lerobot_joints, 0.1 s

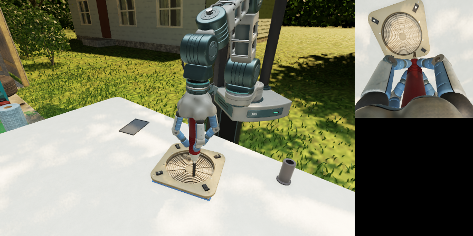R joints 43 3 12 111 0 57 -44, 426 -366 196, 0 0 -100, 100 -4 0, 27, tips 0 -21 156, 23 0 156, 0 25 156, -22 0 157. Torso joints 583. Base. Camera 879 -498 523, -87 15 -47, 17 98 0
{"j1.pos": 42.8, "j2.pos": 3.1, "j3.pos": 12.2, "j4.pos": 110.7, "j5.pos": 0.2, "j6.pos": 56.8, "j7.pos": -43.9, "grip.pos": 17, "thumb_x.pos": 0.0, "thumb_y.pos": -20.7, "thumb_z.pos": 156.2, "index_x.pos": 23.3, "index_y.pos": 0.0, "index_z.pos": 156.1, "middle_x.pos": 0.0, "middle_y.pos": 25.3, "middle_z.pos": 156.0, "ring_x.pos": -22.5, "ring_y.pos": 0.0, "ring_z.pos": 157.0, "t1.pos": 582.8, "forward.pos": 0.0, "left.pos": 0.0, "turn_left.pos": 0.0}

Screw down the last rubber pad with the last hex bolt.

{"j1.pos": 42.1, "j2.pos": -0.6, "j3.pos": 13.7, "j4.pos": 109.1, "j5.pos": 0.4, "j6.pos": 56.4, "j7.pos": -54.2, "grip.pos": 8, "thumb_x.pos": 1.0, "thumb_y.pos": 1.4, "thumb_z.pos": 143.5, "index_x.pos": -13.7, "index_y.pos": -4.0, "index_z.pos": 131.1, "middle_x.pos": 3.0, "middle_y.pos": -9.9, "middle_z.pos": 133.8, "ring_x.pos": 17.5, "ring_y.pos": -3.0, "ring_z.pos": 127.0, "t1.pos": 582.9, "forward.pos": 0.0, "left.pos": -0.2, "turn_left.pos": 0.0}
